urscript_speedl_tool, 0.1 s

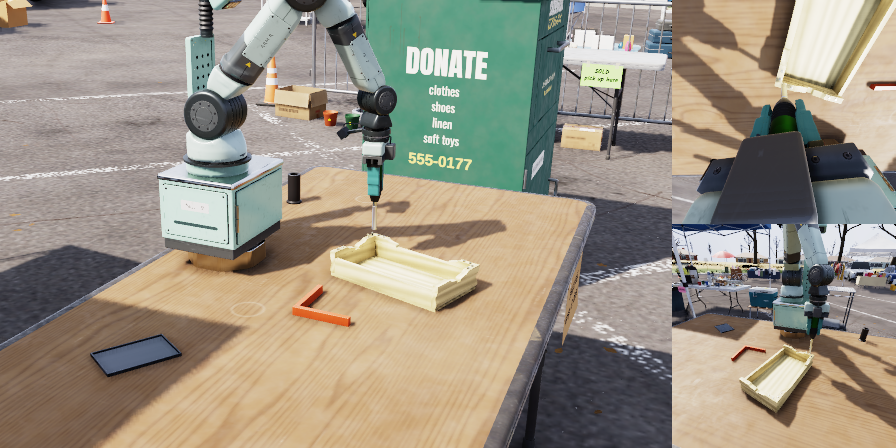R 108 581 1892, 2 100 0, -25 0 -97, 33. Camera 770, 1 34 94, 100 -2 0

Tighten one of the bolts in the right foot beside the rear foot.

speedl(in_tool([-0.013, 0.004, 0.014, 0.00, 0.00, 0.00]), a=5)
rq_move(255)
